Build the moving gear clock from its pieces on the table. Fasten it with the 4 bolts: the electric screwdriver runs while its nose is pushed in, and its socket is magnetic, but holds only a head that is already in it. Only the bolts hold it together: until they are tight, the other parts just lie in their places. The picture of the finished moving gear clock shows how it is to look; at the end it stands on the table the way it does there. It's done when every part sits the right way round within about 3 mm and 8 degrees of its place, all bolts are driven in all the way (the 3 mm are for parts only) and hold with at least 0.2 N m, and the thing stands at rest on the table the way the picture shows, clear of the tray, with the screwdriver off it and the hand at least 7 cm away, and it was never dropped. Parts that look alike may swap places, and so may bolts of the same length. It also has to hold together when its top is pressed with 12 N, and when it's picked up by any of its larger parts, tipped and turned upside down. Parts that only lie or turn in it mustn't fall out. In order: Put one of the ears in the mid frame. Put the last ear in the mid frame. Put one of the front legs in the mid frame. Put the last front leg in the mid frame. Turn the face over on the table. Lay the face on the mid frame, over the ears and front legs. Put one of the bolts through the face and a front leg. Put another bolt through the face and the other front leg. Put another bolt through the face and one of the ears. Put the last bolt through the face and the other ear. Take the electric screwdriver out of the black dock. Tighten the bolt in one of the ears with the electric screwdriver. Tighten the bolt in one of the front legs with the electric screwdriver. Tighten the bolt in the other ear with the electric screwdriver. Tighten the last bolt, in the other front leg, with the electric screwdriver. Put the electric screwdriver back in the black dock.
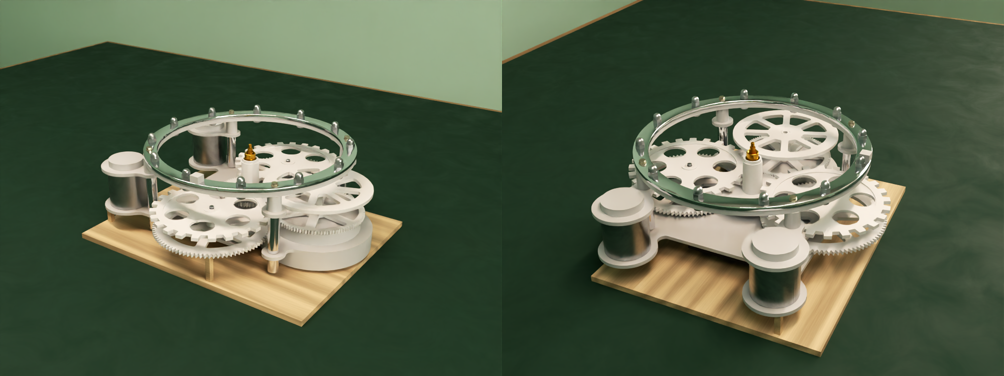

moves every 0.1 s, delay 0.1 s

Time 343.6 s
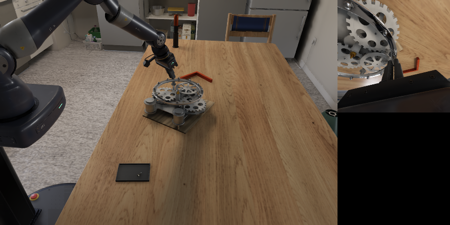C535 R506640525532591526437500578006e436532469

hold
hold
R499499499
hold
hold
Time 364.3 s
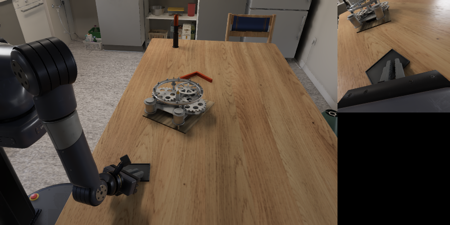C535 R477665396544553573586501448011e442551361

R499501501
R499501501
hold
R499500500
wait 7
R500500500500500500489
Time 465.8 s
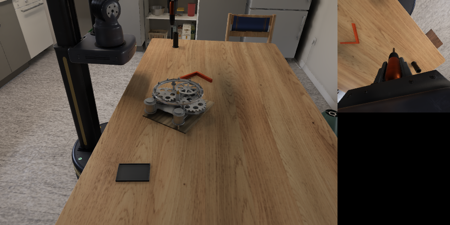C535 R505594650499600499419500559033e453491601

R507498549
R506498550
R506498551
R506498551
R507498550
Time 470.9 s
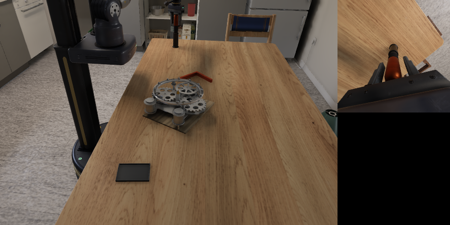C535 R511626708500600499419501559054e468535641

R499457498
R499455497
R500459498
R500468499
R499478499
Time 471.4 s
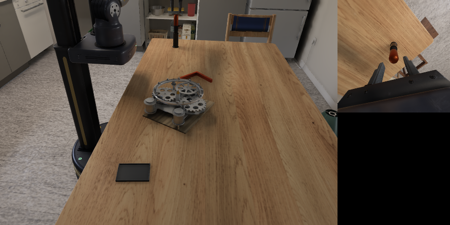C535 R511604707500600500419501559054e466526638

R499488500
hold
R499500499
hold
hold
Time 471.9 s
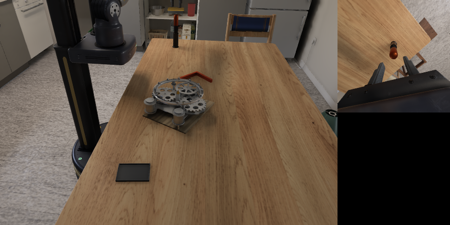C535 R511598707500600499419501559054e465525637

hold
hold
hold
hold
hold
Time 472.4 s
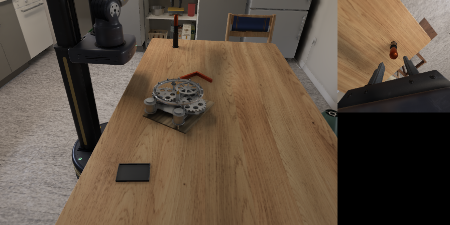C535 R511598707500600499419501559054e465525637

hold
hold
hold
hold
hold
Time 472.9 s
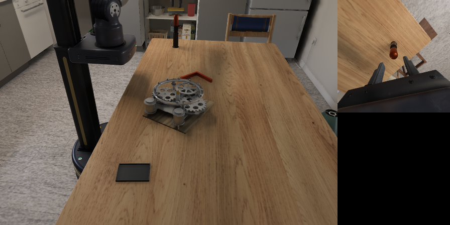C535 R511598707500600499419501559054e465525637

done
